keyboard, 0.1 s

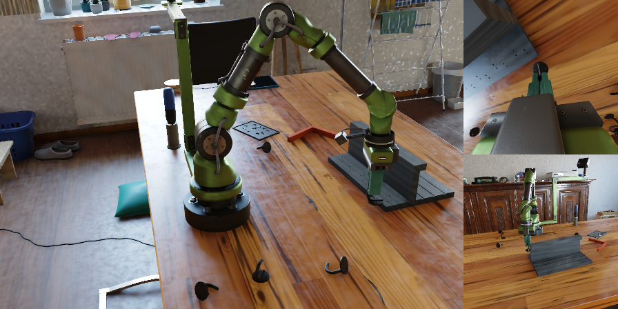R 328 617 1049, 0 100 0, -5 0 -100, 6. Camera 1447, -2 44 90, 100 4 0

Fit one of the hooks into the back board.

> d11 r2 w9 q5 x6
